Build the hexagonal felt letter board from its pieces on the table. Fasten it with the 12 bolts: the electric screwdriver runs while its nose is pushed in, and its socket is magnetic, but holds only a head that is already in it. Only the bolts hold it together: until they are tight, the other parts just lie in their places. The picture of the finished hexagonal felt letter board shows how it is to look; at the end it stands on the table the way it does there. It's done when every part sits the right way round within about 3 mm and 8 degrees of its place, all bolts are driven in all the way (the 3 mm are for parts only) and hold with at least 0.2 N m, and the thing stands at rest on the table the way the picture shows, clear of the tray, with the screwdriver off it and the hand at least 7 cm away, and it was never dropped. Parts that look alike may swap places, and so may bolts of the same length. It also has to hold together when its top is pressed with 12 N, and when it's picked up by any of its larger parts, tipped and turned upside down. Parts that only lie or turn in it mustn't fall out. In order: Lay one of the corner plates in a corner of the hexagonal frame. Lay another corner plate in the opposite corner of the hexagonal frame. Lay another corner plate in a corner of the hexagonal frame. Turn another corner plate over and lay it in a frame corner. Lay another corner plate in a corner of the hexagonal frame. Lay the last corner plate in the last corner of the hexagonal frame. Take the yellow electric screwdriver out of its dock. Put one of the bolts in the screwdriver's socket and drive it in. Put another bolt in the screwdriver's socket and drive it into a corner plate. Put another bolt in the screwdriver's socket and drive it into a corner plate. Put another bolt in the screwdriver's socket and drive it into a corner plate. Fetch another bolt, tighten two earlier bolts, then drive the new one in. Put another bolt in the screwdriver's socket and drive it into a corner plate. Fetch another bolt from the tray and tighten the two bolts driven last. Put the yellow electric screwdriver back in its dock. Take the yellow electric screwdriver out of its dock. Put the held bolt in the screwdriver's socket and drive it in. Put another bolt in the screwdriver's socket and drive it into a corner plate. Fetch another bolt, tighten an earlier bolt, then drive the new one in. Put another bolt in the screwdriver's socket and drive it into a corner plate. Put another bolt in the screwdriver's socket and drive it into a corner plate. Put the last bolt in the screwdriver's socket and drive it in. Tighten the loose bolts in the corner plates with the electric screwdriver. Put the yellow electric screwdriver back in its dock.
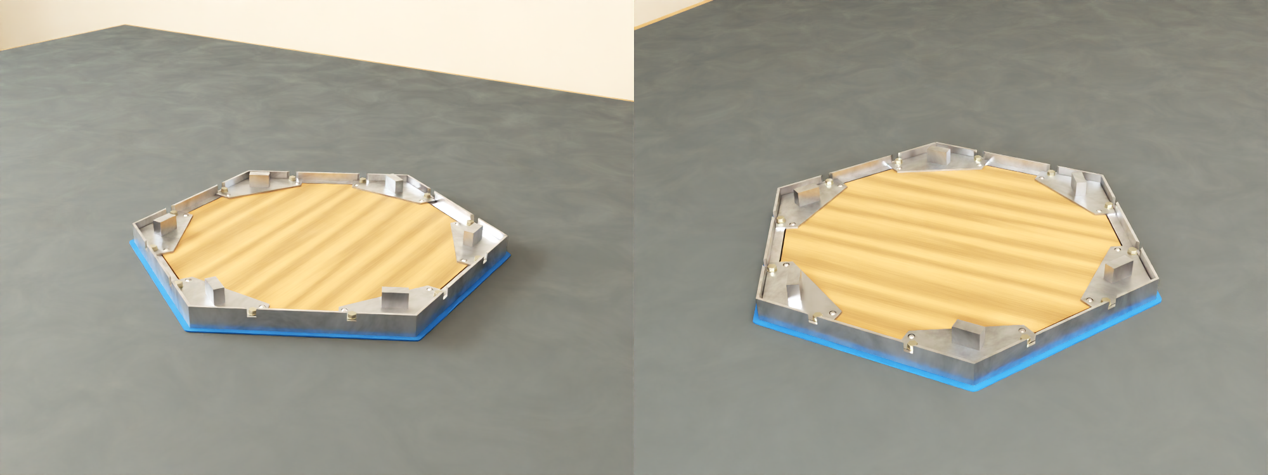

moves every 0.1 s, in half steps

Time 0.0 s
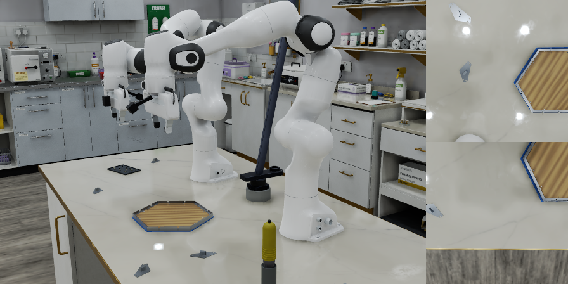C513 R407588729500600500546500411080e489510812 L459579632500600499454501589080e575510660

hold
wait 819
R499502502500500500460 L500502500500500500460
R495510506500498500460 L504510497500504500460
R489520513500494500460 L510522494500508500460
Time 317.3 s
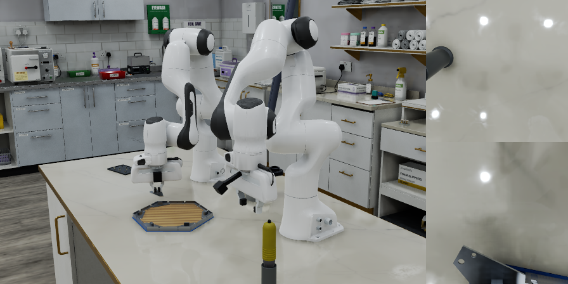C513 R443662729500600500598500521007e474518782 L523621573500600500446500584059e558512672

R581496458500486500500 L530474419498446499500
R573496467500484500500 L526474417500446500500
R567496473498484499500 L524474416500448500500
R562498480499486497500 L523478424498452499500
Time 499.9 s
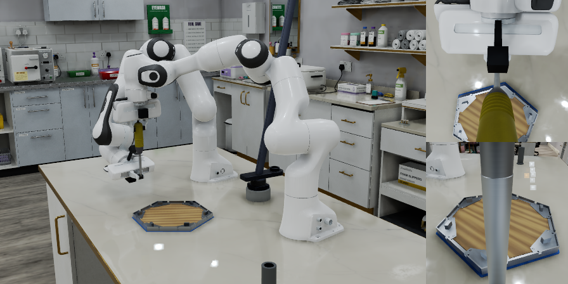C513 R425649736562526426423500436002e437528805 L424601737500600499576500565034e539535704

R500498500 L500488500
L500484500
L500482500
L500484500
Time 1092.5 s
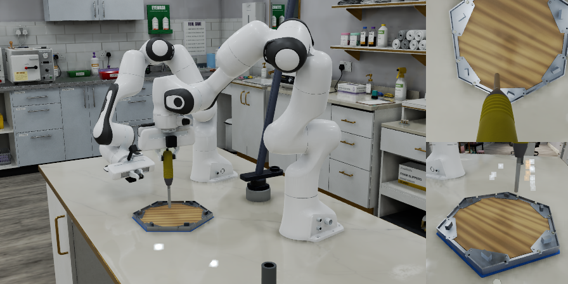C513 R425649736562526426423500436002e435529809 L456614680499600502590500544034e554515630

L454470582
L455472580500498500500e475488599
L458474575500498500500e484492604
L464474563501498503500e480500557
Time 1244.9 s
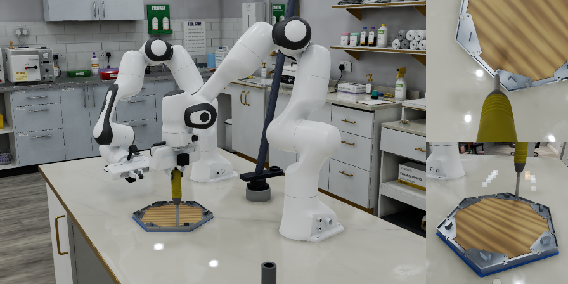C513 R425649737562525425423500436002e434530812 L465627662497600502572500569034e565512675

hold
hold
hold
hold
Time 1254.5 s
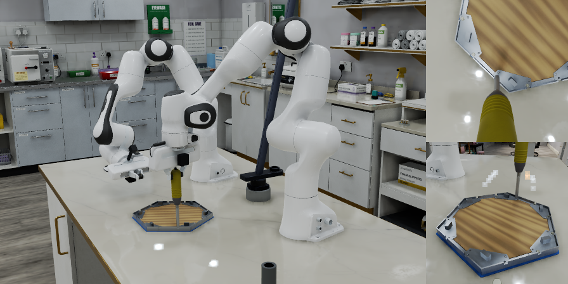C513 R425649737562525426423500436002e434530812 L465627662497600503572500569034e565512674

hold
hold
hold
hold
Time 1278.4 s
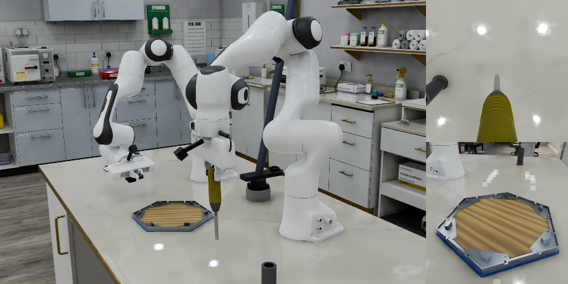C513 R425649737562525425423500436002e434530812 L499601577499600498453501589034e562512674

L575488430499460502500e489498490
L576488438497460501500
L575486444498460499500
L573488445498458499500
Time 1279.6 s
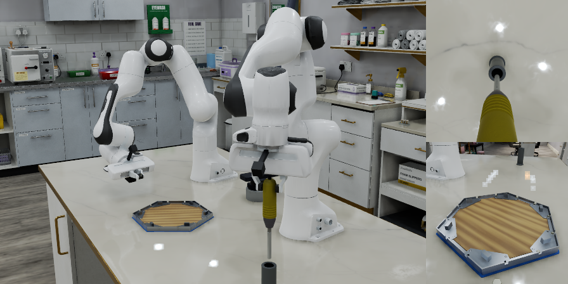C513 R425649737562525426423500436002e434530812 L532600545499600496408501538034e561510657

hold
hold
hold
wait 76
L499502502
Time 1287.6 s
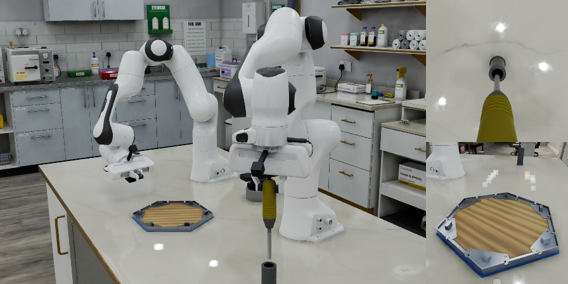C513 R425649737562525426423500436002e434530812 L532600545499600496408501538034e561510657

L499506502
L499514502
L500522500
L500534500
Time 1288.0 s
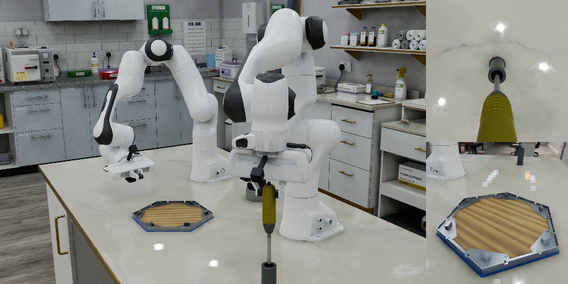C513 R425649737562525426423500436002e434530812 L531604545499600496408501539034e561510655

L499544502
L500554500
L501558498
L502558501
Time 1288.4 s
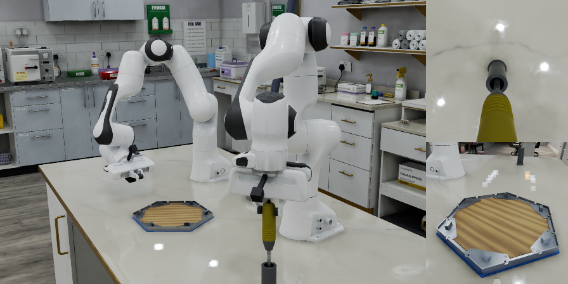C513 R425649737562525426423500436002e434530812 L531616545499600496408501539034e562510649

L499550502
L499542502
L500532500
L501524498
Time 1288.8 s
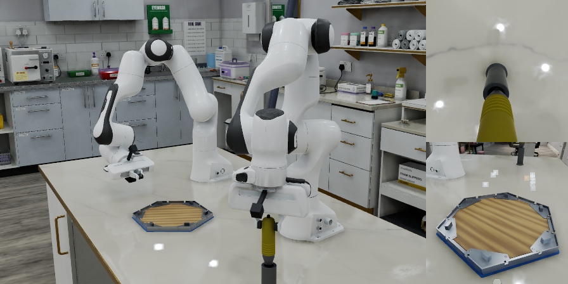C513 R425649737562525426423500436002e434530812 L531625545499600496408501539034e563511642

L500516500
L500510500
L500506500
L500504500
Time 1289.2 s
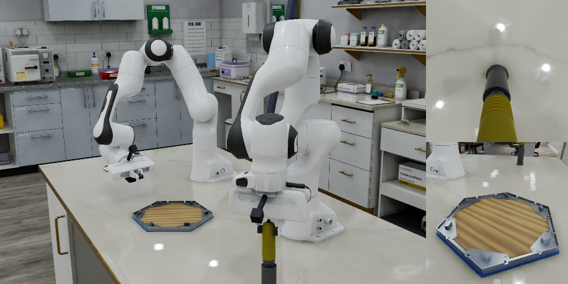C513 R425649737562525426423500436002e434530812 L531628545499600496408501539034e563511640

L500502500499500502500
hold
L497500501
hold
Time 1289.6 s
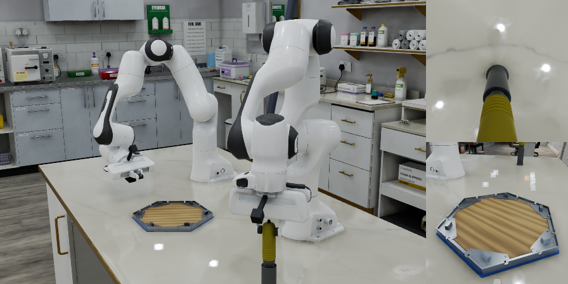C513 R425649737562525426423500436002e434530812 L532628545499600496408501539034e563511640

hold
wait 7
L498502499501500503514
L498502499501500503512
hold
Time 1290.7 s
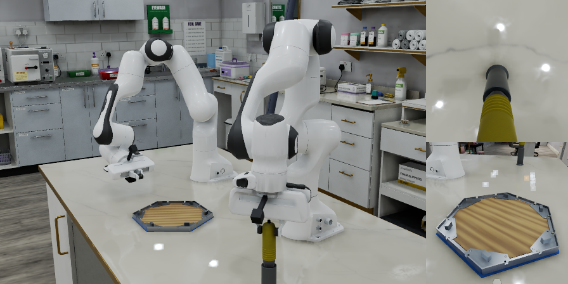C513 R425649737562525426423500436002e434530812 L531628545499600496408501539042e563511639

hold
hold
hold
hold
L501500503501500498500
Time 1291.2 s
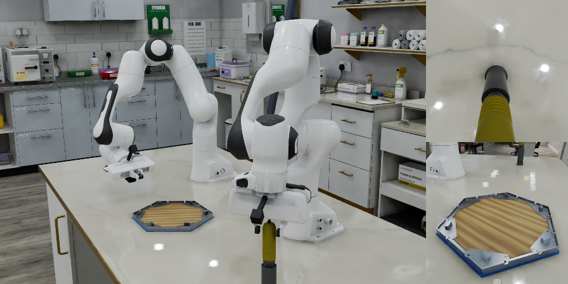C513 R425649737562525426423500436002e434530812 L531628545498600496408500539046e563511639

L501502503
L501504503503500499500
L503506504505500498500
L505506503505500498500
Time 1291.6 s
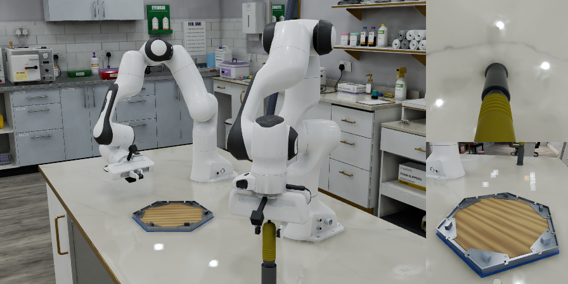C513 R425649737562525426423500436002e434530812 L532629546500600498408500539046e563511639

L504504502
L502502501503500499500
L499500502501500498493
hold
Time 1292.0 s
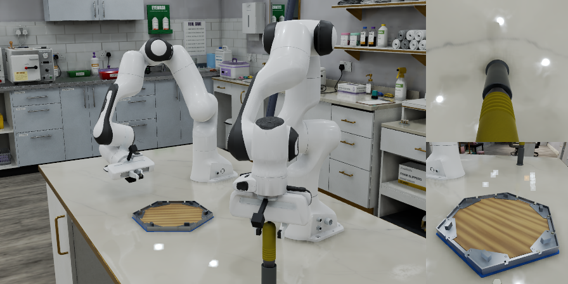C513 R425649737562525426423500436002e434530812 L532630546501600500408501539046e563512638

L500500500500500500493
L501500498500500500493
hold
hold
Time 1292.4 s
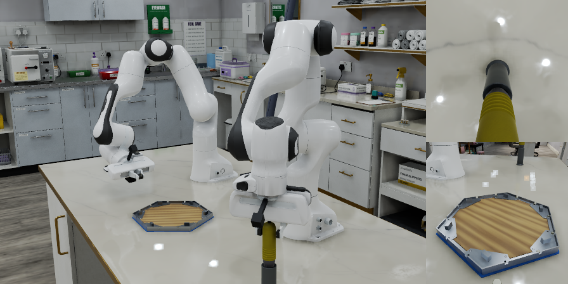C513 R425649737562525426423500436002e434530812 L532630546501600500408501539036e563512638

L500500500500500500493
L500500500500500500493
hold
L500500500500500500493
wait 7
L500498500
L500494500
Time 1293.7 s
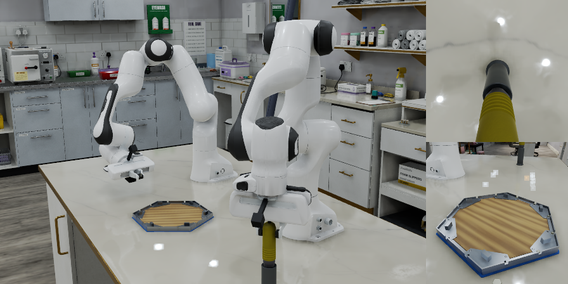C513 R425649737562525426423500436002e434530812 L532630546501600500408501539034e563512638

L500486500
L500474500
L500458500
L500442500
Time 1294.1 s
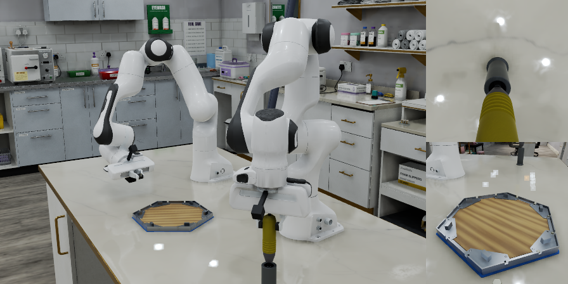C513 R425649737562525426423500436002e434530812 L532625546501600500408501539034e563511642

L499430497e485496548
L498422499
L498422499
L500432500
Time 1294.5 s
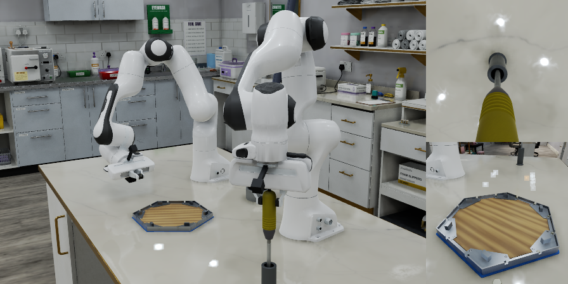C513 R425649737562525425423500436002e434530812 L532607546501600500408501539034e560510652

L500448500
L500464500
L500478500
hold
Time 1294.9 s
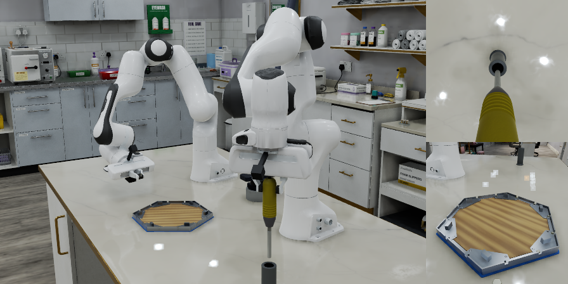C513 R425649737562525425423500436002e434530812 L532601546501600500408501539034e560510656

hold
L501498498
hold
hold
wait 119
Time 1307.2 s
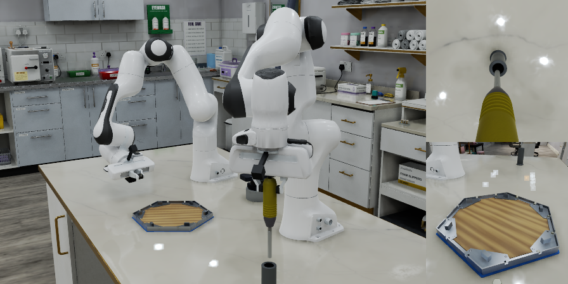C513 R425649737562525426423500436002e434530812 L532601546501600500408501538034e560510656

L498498504
R500496500499500497500 L495498511500504500500
R500492500497500496500 L487496522500510500500
R500488500496500496500 L475496537500516500500
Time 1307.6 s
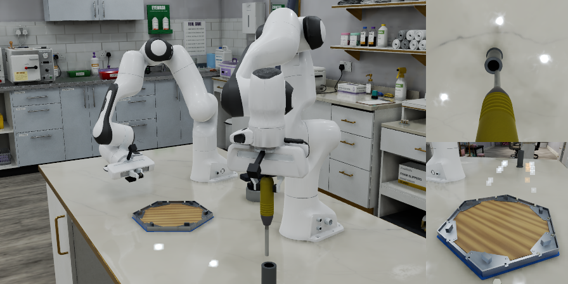C513 R425648737562523425423500436002e434530812 L530600550501600500410501543034e560510658

R503486499494500495500 L461494547500522500500
R503488499494500495500 L448496554500528500500
R500492500 L438496556500532500500e494506539
R500496500 L430494554500532500500
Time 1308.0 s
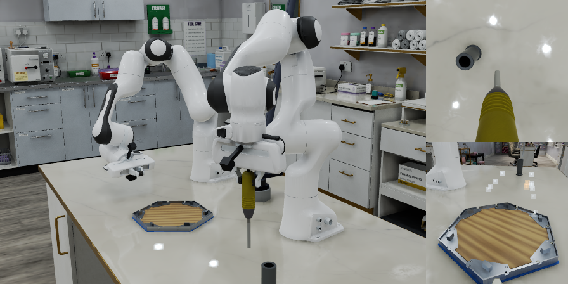C513 R425646736563519424423500436002e434530813 L518600561501600500421501562034e559511667

R500498500498500499500 L425492552500532500500
L421492554502532501500
L420492561502532501500
L421494568500532500500
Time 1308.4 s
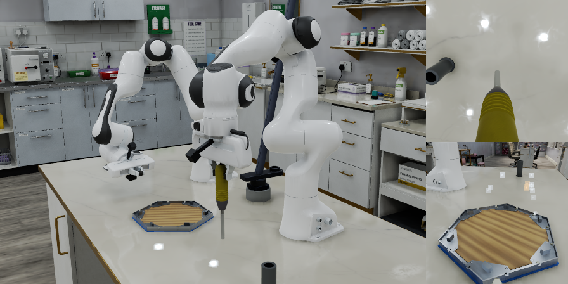C513 R425646736563518424423500436002e434530813 L501599574501600500439501579034e560512671

L421496572500534500500e504506524
L422496579500532500500
L425494588502532501500
L430492595502532501500
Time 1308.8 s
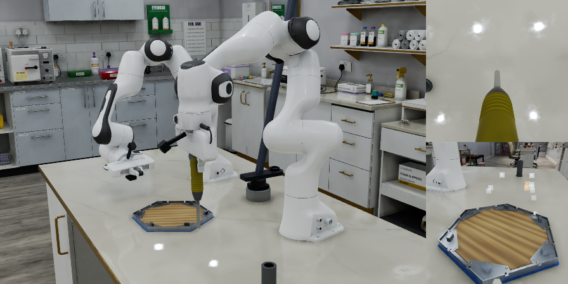C513 R425646736563518424423500436002e434530813 L484598592501600500460501592034e561513676

L435494597500532500500e512508529
L440496602500532500500
L447494605502534501500
L454492609502534501500e522508527
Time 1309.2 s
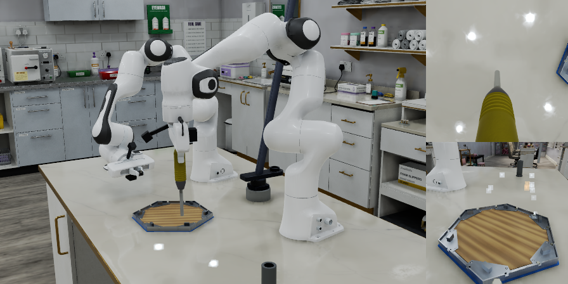C513 R425646736563518424423500436002e434530813 L472597615501600500485500599034e565514682

L460494610500532500500
L468494607500532500500
L476494606502532501500
L481494605502532501500e528508521
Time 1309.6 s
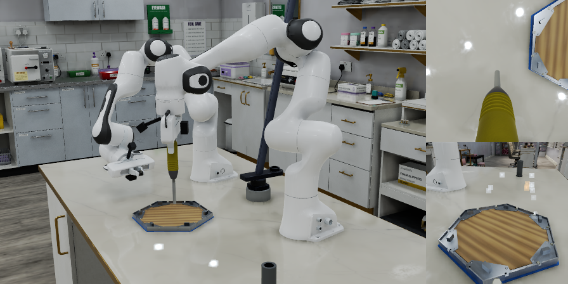C513 R425646736563518424423500436002e434530813 L465596638501600499509500600034e570516686

L487494601500532500500
L492494597500532500500
L496494592502532501500
L495492589502532501500e521504506
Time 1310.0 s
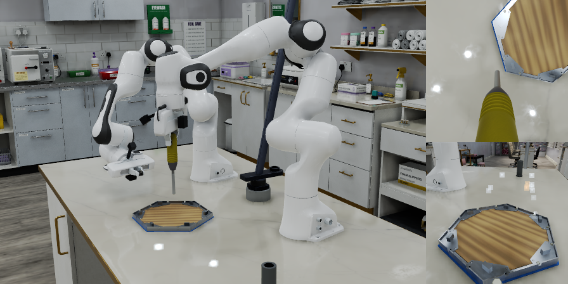C513 R425646736563518424423500436002e434530813 L464595659500600499534501594034e576517689

L490492587500532500500
L477494585500532500500
L467494584502532501500
L460494585502534501500e469488478
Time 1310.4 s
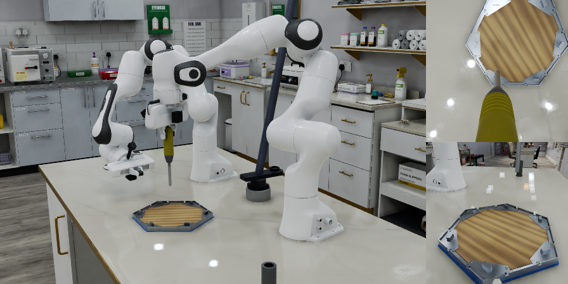C513 R425646736563518424423500436002e434530813 L459594676500600499553501585034e576516687

L456494583500532500500
L453494584500532500500
L452496581502532501500e443488458
L455498576502530501500
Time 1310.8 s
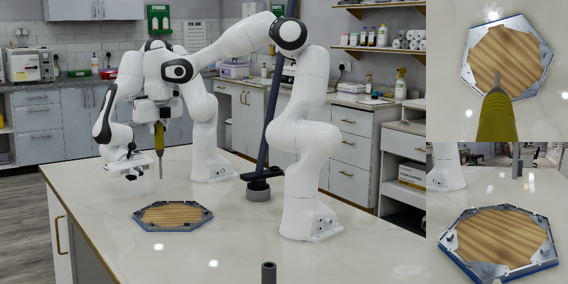C513 R425646736563519424423500436002e434530813 L448594696500600498575501567034e565514680

L460500570502526501500
L469490558502522501500e413492365
L473490545504516502500e405506347
L474498534504514500500
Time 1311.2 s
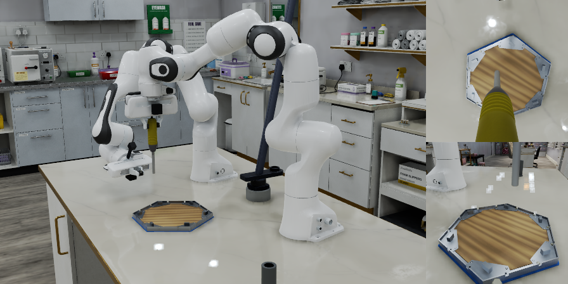C513 R425646736563519424423500436002e434530813 L441592708499600499584501555034e548513656

L480504539501514498500
L478498540500516500500
L468496555502522501500
L458496575502528501500
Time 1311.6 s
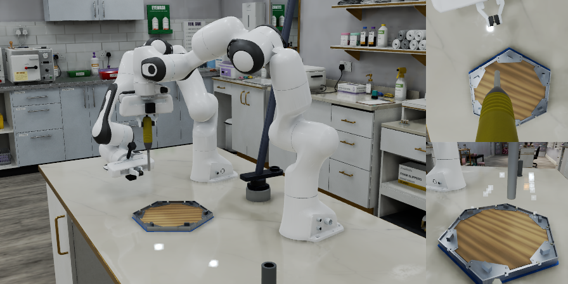C513 R425646736563519424423500436002e434530813 L435593719499600500591501541034e533519648

L456498583500530500500
L458498580500530500500
L465502565501524503500
L473506549501518503500
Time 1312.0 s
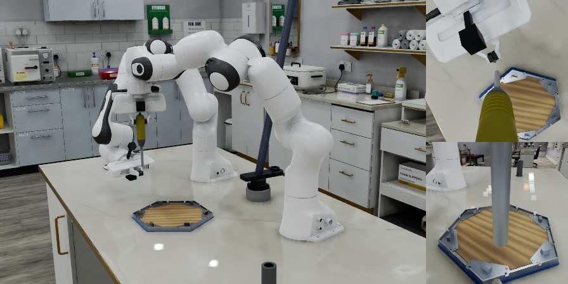C513 R425646736563518424423500436002e434530813 L427594734500600499597501523034e517530653

L483506529501510503500
L492506512500506500500
L498502504
hold
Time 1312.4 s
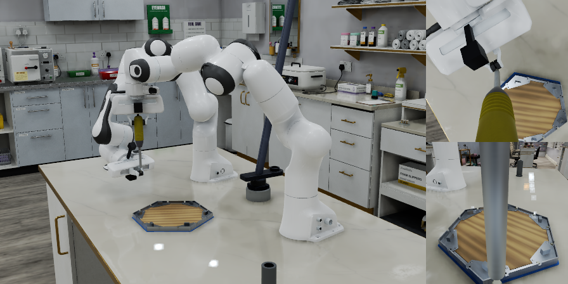C513 R425646736563518424423500436002e434530813 L425595737500600499598500518034e513533656

hold
hold
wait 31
L500500500
L500504500
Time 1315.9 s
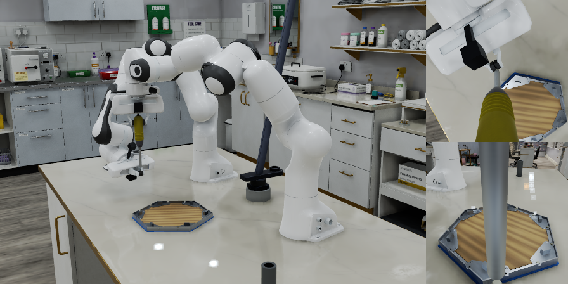C513 R425646736563518424423500436002e434530813 L425595737500600499598501519034e513533656

L501508498
L501508498
L498504499
L500502500
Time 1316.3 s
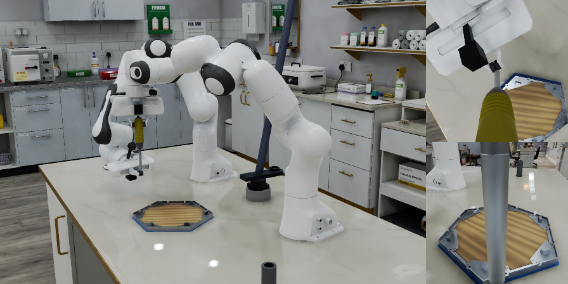C513 R425646736563518424423500436002e434530813 L425597737500600499598501519034e513534656

L500502500
L500502500
hold
L500500500
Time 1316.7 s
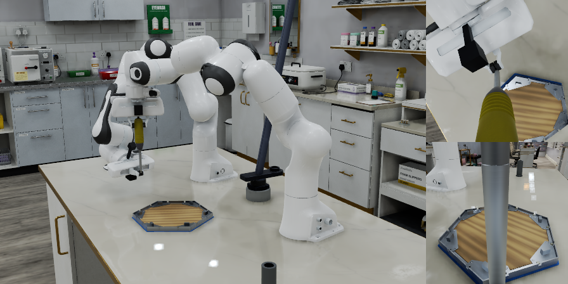C513 R425646736563518424423500436002e434530813 L425598737500600499598501519034e513534656

hold
L500500500
hold
L500500500
hold
L500500500
L500500500
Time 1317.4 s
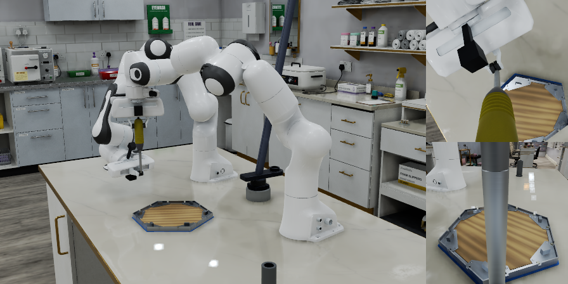C513 R425646736563518424423500436002e434530813 L425598737500600499598500519034e513534656

L500500500
L500500500
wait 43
R500500500500500500515
R500500500500500500508
hold
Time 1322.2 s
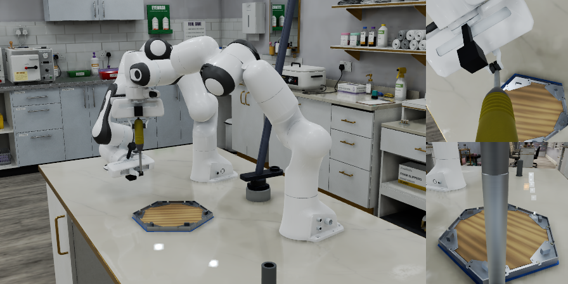C513 R425646736563519424423500436004e434530813 L425599737500600499598500519034e513534656

hold
hold
hold
R499500502 L500496500
R496500504 L500492500
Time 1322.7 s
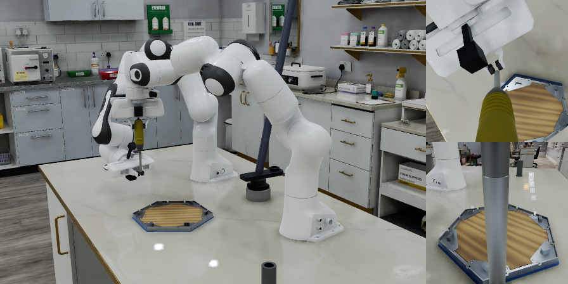C513 R425646737563518424423500436010e434530813 L425599737500600499598501519034e513534655

R491502513502500501500 L504490497e501498494
R486506524504500502500 L507488495
R478508538507500504506 L516490486
R474510556514500507500 L530492477
